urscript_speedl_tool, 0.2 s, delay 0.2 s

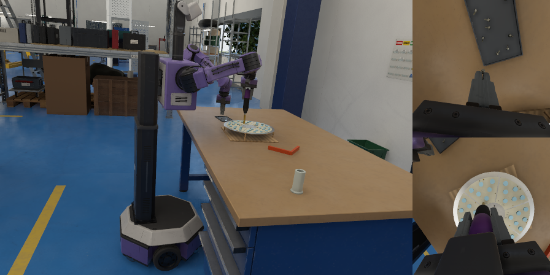R 274 301 1882, 2 97 23, 100 0 -6, 36. L 148 452 2087, 1 99 13, 99 0 -12, 2. Base. Camera 523, 2 29 96, 100 -8 0

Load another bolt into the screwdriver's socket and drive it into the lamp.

speedl(in_tool([0.000, 0.000, 0.000, 0.00, 0.00, 0.00]), a=5) # right
rq_move(255) # right
speedl(in_tool([-0.044, -0.037, -0.015, 0.40, 0.42, -1.24]), a=5) # left
rq_move(255) # left
set_base([0.000, 0.000, 0.00])
